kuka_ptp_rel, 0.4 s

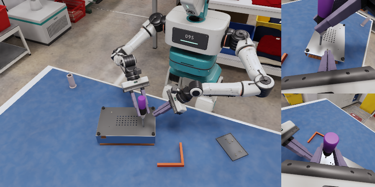R joints 59 27 -42 97 61 -76 0, 600 -46 219, 46 54 -71, 76 -65 0, 36. L joints 78 38 -87 104 -102 43 28, 521 -17 143, 32 -64 -70, -69 -66 30, 2. Torso joints 321. Base. Camera 1268 360 1111, -61 -38 -70, -49 87 -5

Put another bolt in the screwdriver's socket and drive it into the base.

R: GRIP(0.4)
L: PTP_REL {A1 -4.93, A2 -10.02, A3 0.02, A4 -11.39, A5 5.47, A6 -11.62, A7 -33.11}
L: GRIP(0.0)
